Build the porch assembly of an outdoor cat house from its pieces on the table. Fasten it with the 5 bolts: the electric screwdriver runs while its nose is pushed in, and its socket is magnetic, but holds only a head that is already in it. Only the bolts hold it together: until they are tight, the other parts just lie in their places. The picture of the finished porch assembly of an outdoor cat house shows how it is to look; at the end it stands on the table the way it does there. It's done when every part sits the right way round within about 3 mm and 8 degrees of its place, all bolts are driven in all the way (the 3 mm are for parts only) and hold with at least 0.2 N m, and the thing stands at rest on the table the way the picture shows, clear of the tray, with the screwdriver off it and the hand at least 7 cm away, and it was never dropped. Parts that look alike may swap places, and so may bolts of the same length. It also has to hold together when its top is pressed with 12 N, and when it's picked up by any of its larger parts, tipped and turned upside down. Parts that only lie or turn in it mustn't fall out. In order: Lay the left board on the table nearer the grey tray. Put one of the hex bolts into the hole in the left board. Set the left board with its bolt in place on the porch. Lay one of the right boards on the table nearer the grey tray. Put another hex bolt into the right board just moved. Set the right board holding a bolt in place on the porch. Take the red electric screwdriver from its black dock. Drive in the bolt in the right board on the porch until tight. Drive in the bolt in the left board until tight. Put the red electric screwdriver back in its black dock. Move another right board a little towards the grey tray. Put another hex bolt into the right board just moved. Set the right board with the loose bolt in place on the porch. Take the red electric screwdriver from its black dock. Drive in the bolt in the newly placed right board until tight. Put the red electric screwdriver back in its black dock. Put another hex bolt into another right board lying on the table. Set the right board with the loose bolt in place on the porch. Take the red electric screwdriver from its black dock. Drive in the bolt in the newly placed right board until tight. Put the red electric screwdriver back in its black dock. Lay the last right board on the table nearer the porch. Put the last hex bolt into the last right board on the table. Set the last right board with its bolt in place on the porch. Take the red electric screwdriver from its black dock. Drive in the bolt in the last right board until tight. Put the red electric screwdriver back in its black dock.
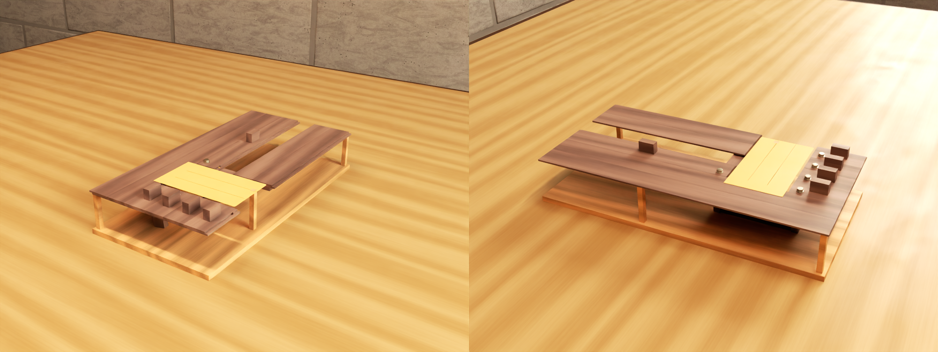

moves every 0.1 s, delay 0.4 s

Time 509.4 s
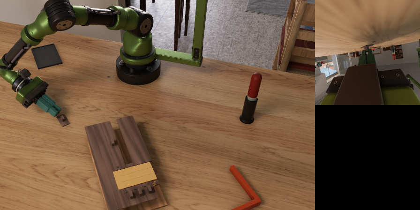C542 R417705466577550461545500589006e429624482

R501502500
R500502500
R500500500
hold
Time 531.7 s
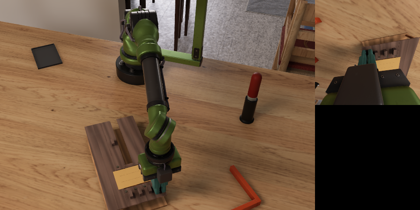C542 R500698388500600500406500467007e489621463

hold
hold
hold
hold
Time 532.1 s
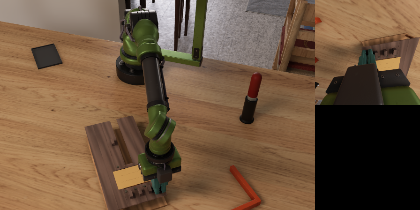C542 R500698388500600500406500466007e489621463

hold
hold
hold
hold
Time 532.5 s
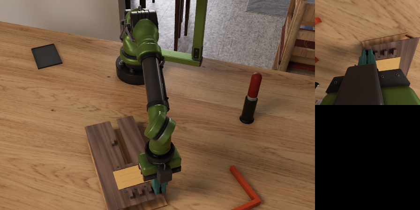C542 R500699388500600500406500466007e489621463

hold
hold
hold
hold
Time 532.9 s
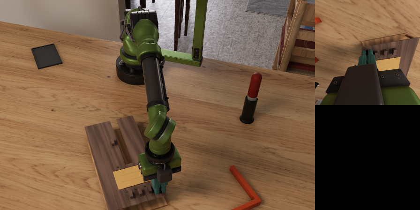C542 R500699388500600500406500466007e489621463

hold
hold
hold
hold
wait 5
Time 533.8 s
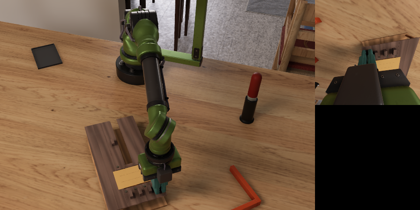C542 R500699388500600500406500466007e489621463

hold
hold
hold
hold
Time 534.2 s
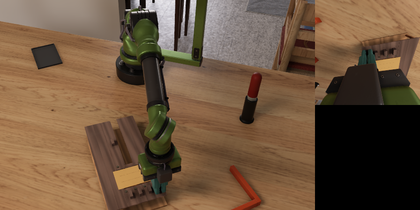C542 R500699388500600500406500466007e489621463

hold
hold
hold
hold
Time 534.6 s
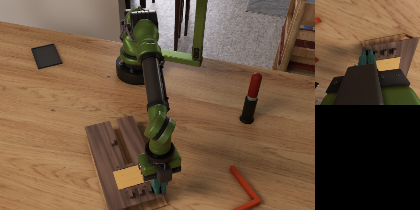C542 R500699388500600500406500466007e489621463

hold
hold
hold
hold
hold
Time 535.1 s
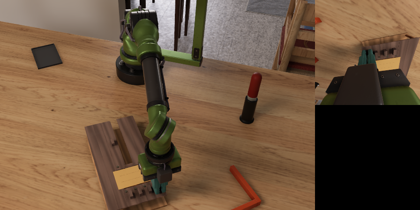C542 R500699388500600500406500466007e489621463

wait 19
R500501500500500500514
R500501500500500500508
hold
hold
hold
hold
hold
R499499500
R499498500
R499495500
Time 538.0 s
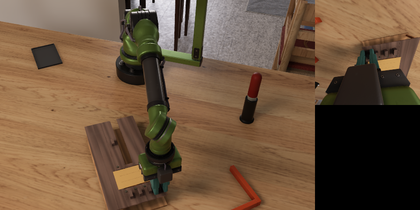C542 R500699389500600500406500466015e489621463

R500491500
R501488500
R503486501500499500540
R507483507500499500540
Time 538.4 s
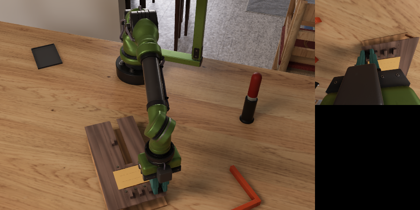C542 R500698389500600500406500467015e489621463

R512481513500498500540
R519480521500497500540
R525478527500496500528
R529476531500495500500
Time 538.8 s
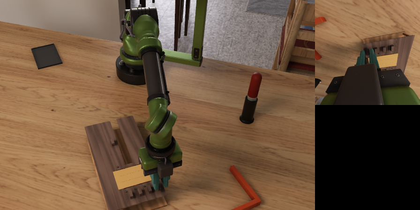C542 R501692390500600500406500466020e489618465

R531476533500495500500
R532478534501495500500
R532480534501495500500
R531482534501495500500
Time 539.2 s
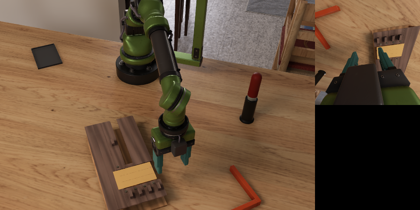C542 R509684399500600500408500461062e491609471

R531483533500495500500
R532484533500495500500
R532485534501495500500
R533485534501495500500
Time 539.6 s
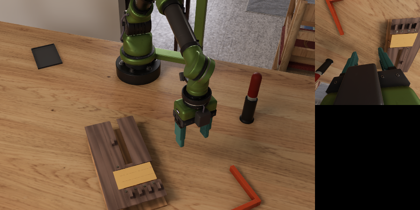C542 R524673415500600500411500454062e495597485

R533485534500495500500
R532486535500495500500
R533486536501495500500
R533486536501494500500
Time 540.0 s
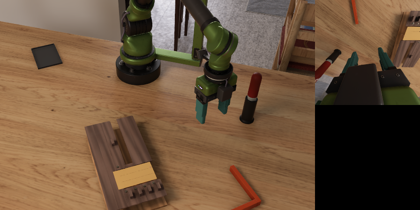C542 R537667428500600500415500448062e497592492

R534487536500494500500
R534491536500495500500
R535493537500495500500e506500504
R531498533500495500500
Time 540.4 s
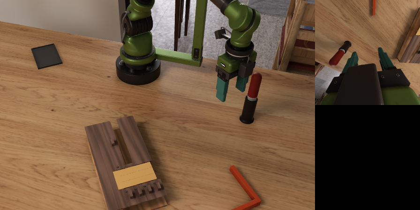C542 R551661443500600500419500442062e500589500

R527505528501496500500e506504496
R521513521501497500500
R512518512500498500500e503504493
R506518507
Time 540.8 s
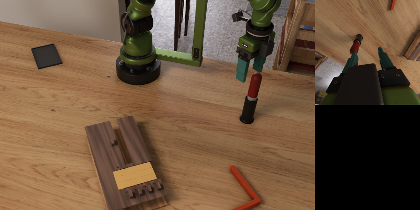C542 R567657461499600499424499435062e503588504

R501514501
R500508500
hold
hold
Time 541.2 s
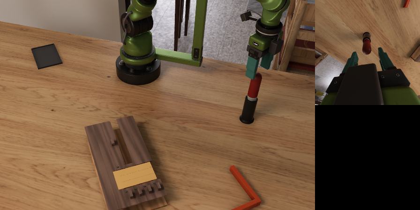C542 R573664467499600500427499432062e505590502

hold
hold
hold
hold
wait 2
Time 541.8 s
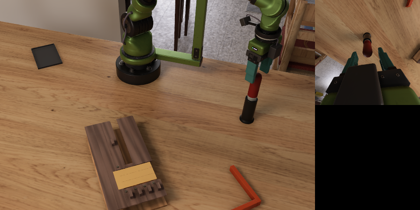C542 R573666467499600500427499432062e505590501

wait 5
R500500500500500500492
R500504500
R500509500
R500516501
R500522501
R501525500
R500524500
R500520500
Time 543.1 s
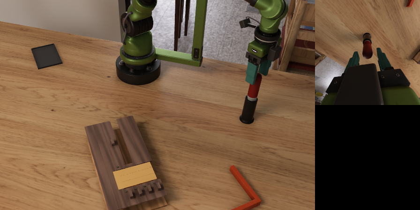C542 R573669467499600500427499432054e506591501

R500514500
R500507500
R500503501
hold
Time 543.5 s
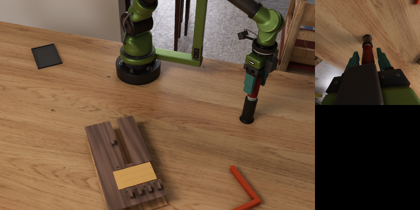C542 R573679467499600500427499432054e508592498

R500500500500500500460
R500500500500500500460
R500500500500500500460
R500500500500500500460
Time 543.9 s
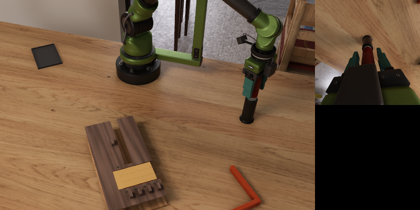C542 R573682467499600500427499432054e508593497

R500500500500500500464
hold
hold
hold
hold
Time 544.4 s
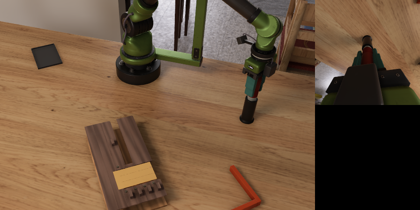C542 R573682467499600500427499432031e508593498

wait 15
R500499500
R500494500
R500487500
R500476500
R500466500
R500459499
R500456499
